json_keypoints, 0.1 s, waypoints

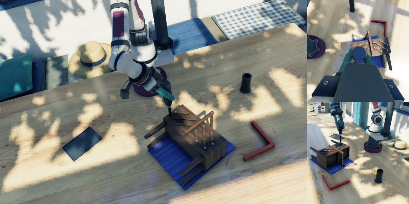R 327 27 251, -9 51 -85, 99 17 0, 32. Camera 971 -83 947, -67 5 -74, 24 96 -14
{"arm": {"points": [337.5, -34.7, 353.6, 301.7, 22.7, 251.2, 352.8, 31.4, 251.3]}}

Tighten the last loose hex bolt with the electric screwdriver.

{"arm": {"points": [338.6, -35.2, 354.3, 318.1, 24.7, 251.8, 337.9, 28.1, 251.8]}}
